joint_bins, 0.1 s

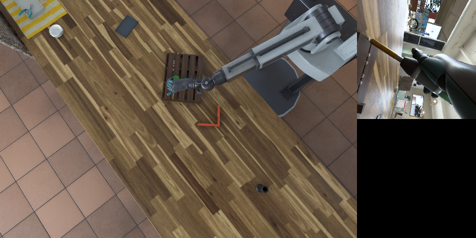R joints 14 74 140 -94 -31 36, 762 -316 158, 12 -91 -41, 98 4 20, 0, tips 64 97 78, 21 44 88, 5 35 82, -11 34 78, -28 42 74. Torso joints 663. Base. Camera 1005 122 1434, -11 -17 -98, -79 61 -2

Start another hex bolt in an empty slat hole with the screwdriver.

126 130 133 137 124 109 0 128 128 128 128 128 128 128 128 128 128 128 128 128 128 128 128 128 128 128
